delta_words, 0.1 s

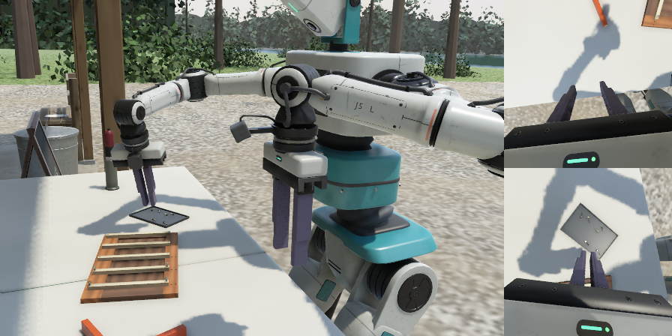R -270 422 1205, 10 96 24, 99 -8 -9, 10. L 67 319 690, 0 100 0, -37 0 93, 56. Base. Camera 1257, 1 26 97, 100 -2 0

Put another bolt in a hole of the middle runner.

R right 10 down 10 away 51 tipaway 12 cw 2 open 10 L up 1
